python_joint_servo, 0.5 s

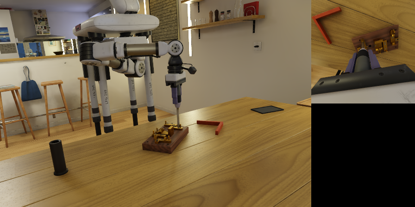R joints 62 105 -83 121 -73 88 29, 645 0 169, 0 0 -100, 50 -86 0, 31. Torso joints 575. Base. Camera 1426 -564 399, -84 49 -24, 52 85 -7
arm.servo_j([1.087, 1.840, -1.451, 2.103, -1.277, 1.541, 0.500])
arm.gripper.move(0.031)
torso.move(0.575)
base.move(0.000, 0.000, 0.000)

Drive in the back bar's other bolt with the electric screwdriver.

arm.servo_j([1.090, 1.849, -1.436, 2.099, -1.262, 1.549, 0.497])
arm.gripper.move(0.000)
